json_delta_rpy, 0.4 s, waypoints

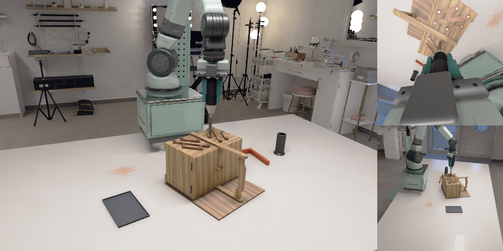R 347 31 305, 1 0 -100, -54 -84 0, 35. Camera 1160 -374 549, -87 35 -35, 37 93 2

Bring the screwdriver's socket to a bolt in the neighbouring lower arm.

{"arm": {"position": {"x": 0.0, "y": 0.0, "z": -6.0}, "rotation": {"roll": -0.1, "pitch": 0.4, "yaw": -0.6}, "grip": 0.00}}
